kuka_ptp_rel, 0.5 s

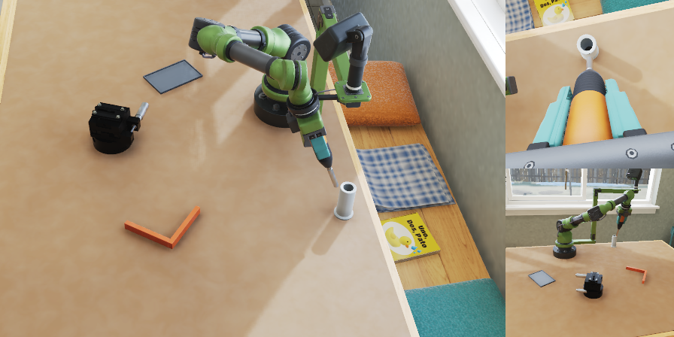R joints -27 63 104 92 -79 108 92, 0 411 235, -37 0 -93, 0 100 0, 36. Camera 364 1585 1354, -13 -70 -70, -99 14 4

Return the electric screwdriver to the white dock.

PTP_REL {A1 -2.86, A2 0.55, A3 1.00, A4 1.28, A5 -0.61, A6 -1.24, A7 4.80}
GRIP(25.7)
